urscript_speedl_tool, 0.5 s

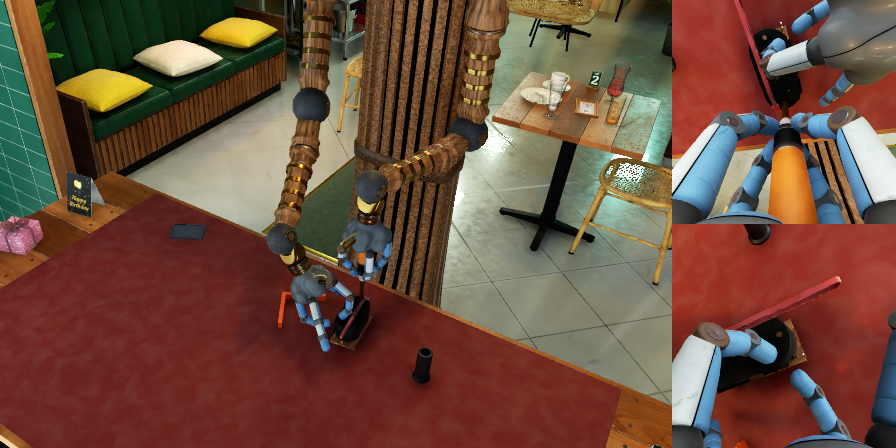R 48 1204 1210, 54 80 -26, -83 55 -1, 30, tips 0 -25 162, 146 0 157, 0 25 163, -145 0 158. L 121 1086 1293, 1 100 3, -100 1 -10, 24, tips 0 25 178, 19 -2 176, -4 -19 177, -23 -2 177. Base. Camera 1267, 2 58 81, 100 -4 0

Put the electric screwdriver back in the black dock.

speedl(in_tool([0.000, 0.000, 0.000, 0.00, 0.00, 0.00]), a=5) # right
rq_move(217) # right
set_thumb([0.000, 0.000, 0.000]) # right
set_index([0.000, 0.000, 0.000]) # right
set_middle([0.000, 0.000, 0.000]) # right
set_ring([0.000, 0.000, 0.000]) # right
speedl(in_tool([-0.001, 0.000, -0.012, 0.00, 0.00, 0.00]), a=5) # left
rq_move(242) # left
set_thumb([0.000, 0.000, 0.000]) # left
set_index([0.000, 0.000, 0.000]) # left
set_middle([0.000, 0.000, 0.000]) # left
set_ring([0.000, 0.000, 0.000]) # left
set_base([0.000, 0.000, 0.000])
